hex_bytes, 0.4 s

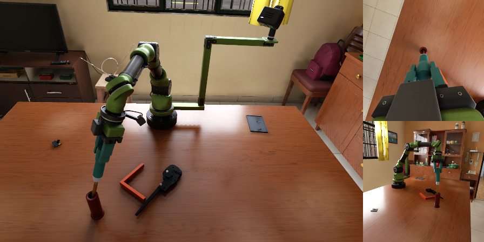R -218 519 497, -31 93 -21, -56 0 83, 36. Camera 797, 3 61 79, 100 -5 0

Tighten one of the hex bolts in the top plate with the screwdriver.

80D7FE64C800800800B5B
